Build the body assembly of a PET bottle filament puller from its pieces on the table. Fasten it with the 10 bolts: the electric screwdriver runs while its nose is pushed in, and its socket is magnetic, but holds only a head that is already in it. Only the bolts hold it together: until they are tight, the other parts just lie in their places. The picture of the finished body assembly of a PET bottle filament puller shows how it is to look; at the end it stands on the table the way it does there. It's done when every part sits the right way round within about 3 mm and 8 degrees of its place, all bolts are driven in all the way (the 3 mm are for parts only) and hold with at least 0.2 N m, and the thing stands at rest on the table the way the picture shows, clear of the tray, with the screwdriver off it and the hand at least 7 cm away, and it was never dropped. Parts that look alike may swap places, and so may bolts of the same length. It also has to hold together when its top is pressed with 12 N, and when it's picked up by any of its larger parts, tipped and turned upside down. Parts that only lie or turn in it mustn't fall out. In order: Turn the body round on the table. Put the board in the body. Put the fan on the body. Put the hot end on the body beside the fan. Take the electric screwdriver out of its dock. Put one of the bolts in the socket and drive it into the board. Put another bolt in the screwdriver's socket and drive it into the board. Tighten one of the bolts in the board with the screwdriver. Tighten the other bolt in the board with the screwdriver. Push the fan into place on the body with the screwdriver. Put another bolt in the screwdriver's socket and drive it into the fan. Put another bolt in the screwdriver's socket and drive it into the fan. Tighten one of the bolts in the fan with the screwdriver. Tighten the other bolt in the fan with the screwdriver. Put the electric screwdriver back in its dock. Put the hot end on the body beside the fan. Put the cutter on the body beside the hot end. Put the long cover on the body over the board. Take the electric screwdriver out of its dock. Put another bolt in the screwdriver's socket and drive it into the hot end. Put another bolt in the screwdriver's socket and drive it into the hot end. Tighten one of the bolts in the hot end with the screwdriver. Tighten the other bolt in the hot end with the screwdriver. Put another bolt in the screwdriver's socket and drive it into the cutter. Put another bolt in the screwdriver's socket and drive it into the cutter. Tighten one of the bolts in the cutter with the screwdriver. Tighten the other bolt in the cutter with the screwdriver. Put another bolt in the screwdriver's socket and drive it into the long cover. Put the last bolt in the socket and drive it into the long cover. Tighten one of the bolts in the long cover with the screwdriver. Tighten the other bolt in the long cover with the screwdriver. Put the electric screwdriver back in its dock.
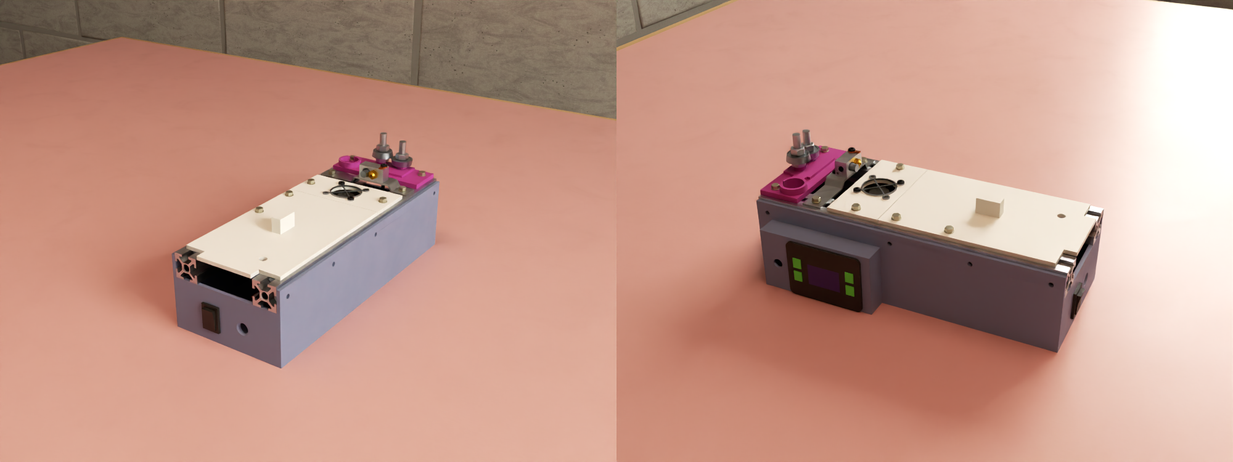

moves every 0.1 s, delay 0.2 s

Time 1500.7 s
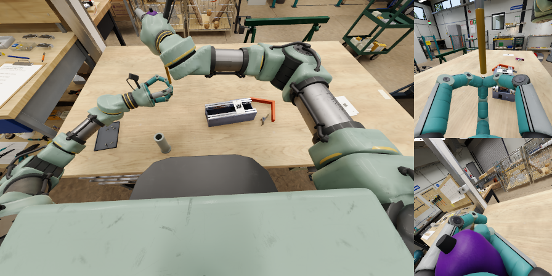C561 R452549374446503584539590522010t500500637i486492556m518488584e554556328 L464596359589498546540455420000t500508631i507496631m493496631e378598270

R502505501i526520462
R502505501i528521464
R501505501i526520462 Lm503502498
R501504501i528521464 Lt500498499i496502498
Ri527520462 Lt500497499i496503497m505503498
